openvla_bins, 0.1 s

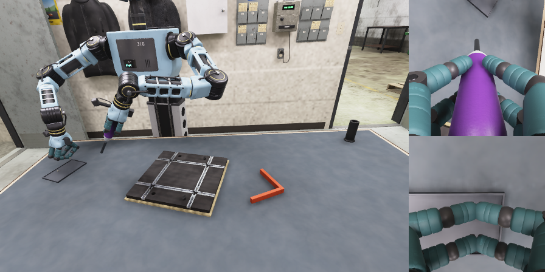R -633 104 987, -6 86 50, 35 -45 82, 0, tips 19 -6 107, 19 5 107, -19 5 107, -19 -6 108. L -361 -26 832, -52 63 58, -18 -74 65, 9, tips 19 13 130, 19 -12 129, -19 -10 129, -19 11 129. Base. Camera 548, -5 -89 -46

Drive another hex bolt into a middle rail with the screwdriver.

128 128 128 128 128 128 0 128 128 128 128 128 128 128 128 128 128 128 128 124 134 131 142 113 128 0 128 128 128 128 128 128 128 128 128 128 128 128 128 128 128
